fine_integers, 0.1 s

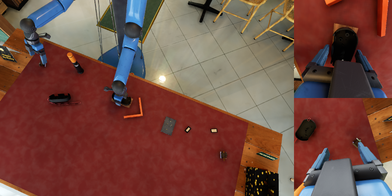R 506 -312 178, 36 -8 -93, -21 -98 0, 94. L 512 261 47, 0 0 -100, 100 1 0, 86. Base. Camera 801 484 1154, -31 -5 -95, -37 93 7
50628,-31212,17838,30293,-3140,5800,9400,51215,26141,4704,22131,22264,-35,8614,0,0,0

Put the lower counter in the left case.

50623,-31208,17841,30292,-3140,5800,9400,51138,26108,6172,22135,22269,-46,8614,-1,-1,0
